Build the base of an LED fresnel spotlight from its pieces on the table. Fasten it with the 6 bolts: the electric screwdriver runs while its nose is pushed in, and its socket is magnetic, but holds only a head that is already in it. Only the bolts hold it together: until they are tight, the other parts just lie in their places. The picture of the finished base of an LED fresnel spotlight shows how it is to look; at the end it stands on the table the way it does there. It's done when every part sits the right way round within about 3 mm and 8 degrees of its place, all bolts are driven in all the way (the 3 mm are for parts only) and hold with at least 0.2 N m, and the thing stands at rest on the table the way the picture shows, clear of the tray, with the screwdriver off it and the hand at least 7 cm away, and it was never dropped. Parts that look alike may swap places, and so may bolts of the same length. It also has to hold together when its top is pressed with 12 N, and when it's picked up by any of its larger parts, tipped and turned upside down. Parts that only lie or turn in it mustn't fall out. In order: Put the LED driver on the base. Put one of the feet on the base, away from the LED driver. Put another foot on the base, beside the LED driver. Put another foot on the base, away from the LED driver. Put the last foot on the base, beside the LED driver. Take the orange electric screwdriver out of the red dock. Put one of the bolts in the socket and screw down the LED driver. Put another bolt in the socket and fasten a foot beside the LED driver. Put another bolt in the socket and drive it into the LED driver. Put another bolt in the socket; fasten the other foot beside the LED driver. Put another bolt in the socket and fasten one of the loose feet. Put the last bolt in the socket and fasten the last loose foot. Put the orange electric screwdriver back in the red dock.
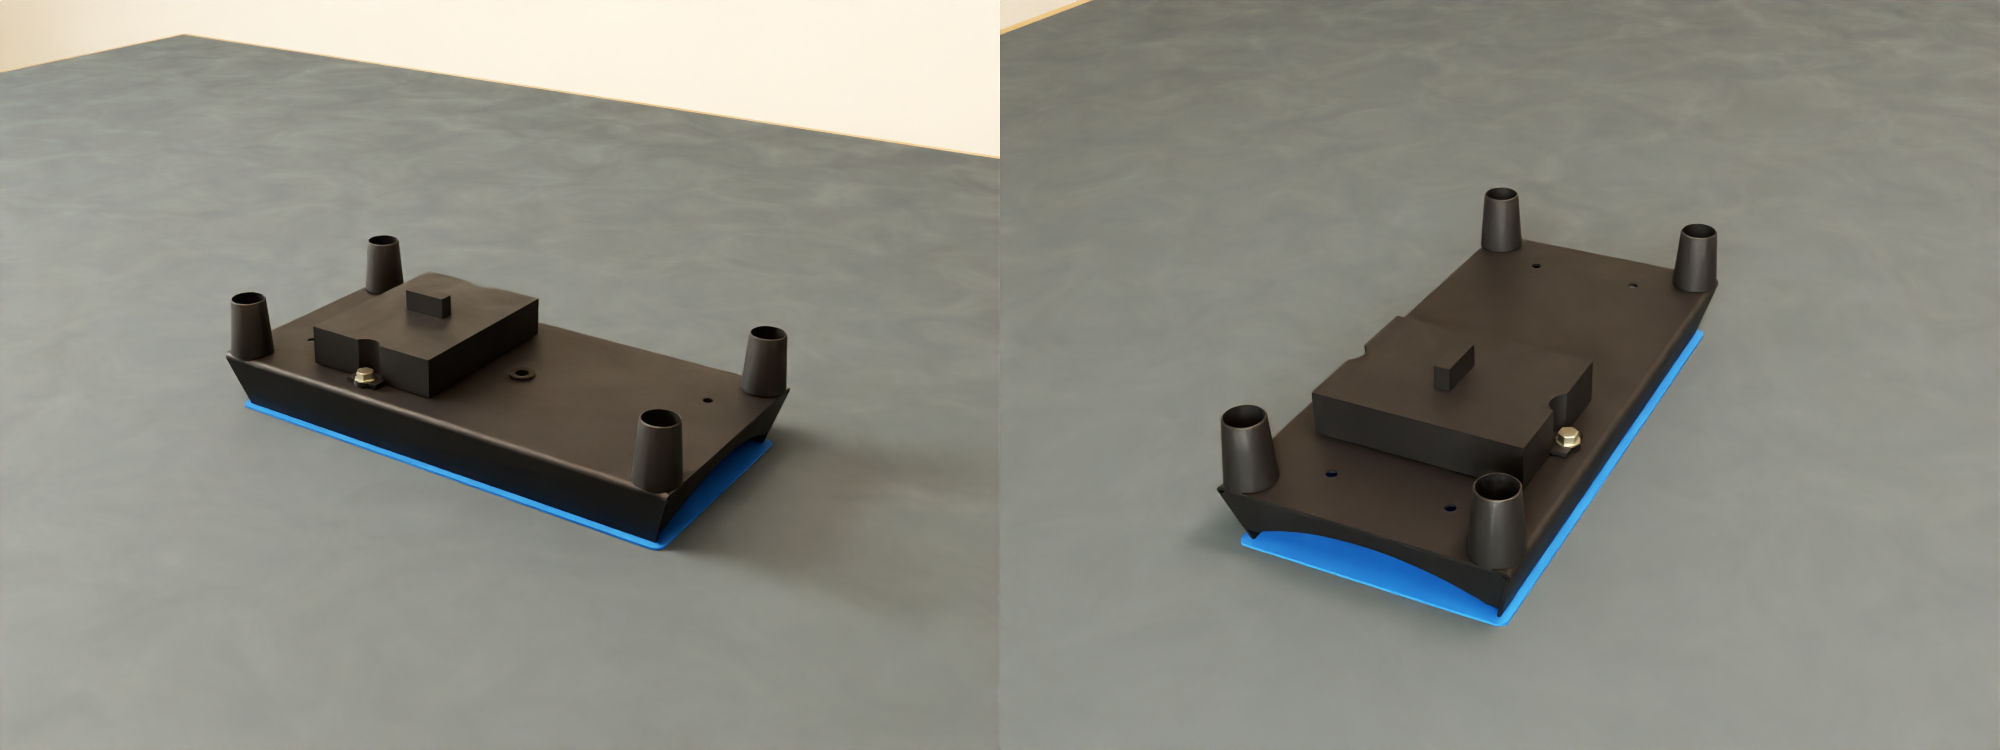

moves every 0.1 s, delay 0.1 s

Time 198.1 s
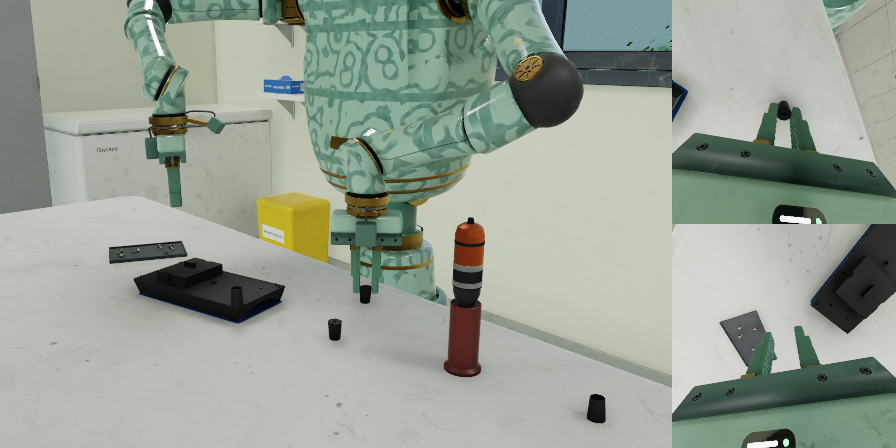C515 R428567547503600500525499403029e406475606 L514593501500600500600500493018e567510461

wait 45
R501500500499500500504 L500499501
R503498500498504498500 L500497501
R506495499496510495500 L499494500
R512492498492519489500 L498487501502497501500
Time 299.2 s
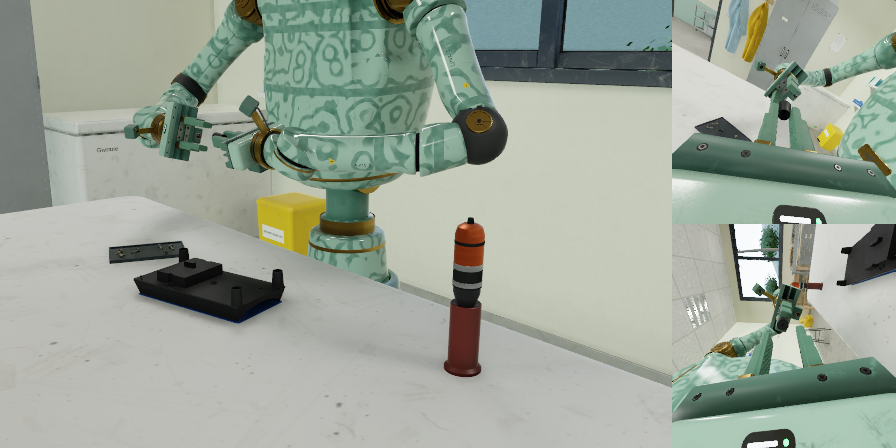C515 R438538566565500424480596483033e408521678 L447538558431498572570474567017e557530510

hold
hold
hold
hold
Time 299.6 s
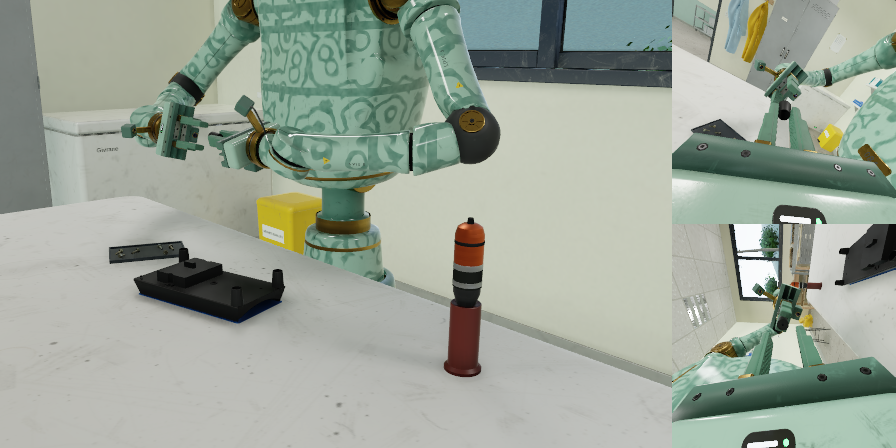C515 R436538568565500424480596483033e406522680 L446538559431498572570474567017e555530511

hold
hold
hold
hold
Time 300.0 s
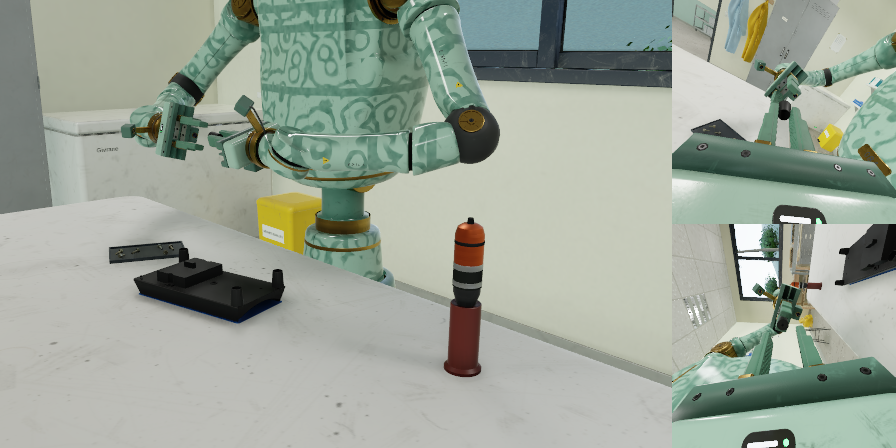C515 R436538568565500424480596483033e406522680 L446538559431498572570474567017e555530511

hold
hold
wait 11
L499502498496500501500
L497505494489501503500
